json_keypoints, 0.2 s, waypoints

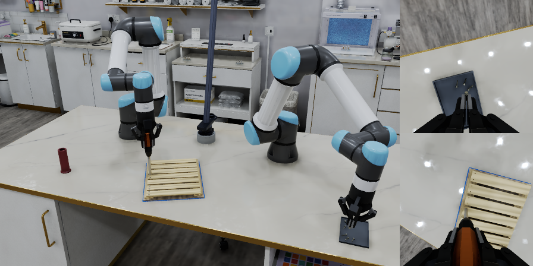R 467 -99 185, 2 2 -100, -62 78 1, 30. L 601 741 72, -2 -11 -99, -24 -96 11, 2. Camera 1807 642 905, -85 -32 -41, -34 94 -2
{"right": {"points": [465.3, -102.0, 304.6, 482.8, -119.2, 184.5, 451.6, -79.8, 184.8]}, "left": {"points": [604.3, 754.0, 190.9, 598.7, 730.0, 72.9, 604.1, 751.3, 70.4]}}

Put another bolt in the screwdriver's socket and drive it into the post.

{"right": {"points": [464.8, -102.0, 300.2, 479.3, -116.1, 180.2, 453.7, -83.7, 180.4]}, "left": {"points": [598.8, 727.9, 191.0, 584.3, 686.0, 79.0, 593.4, 702.9, 73.3]}}
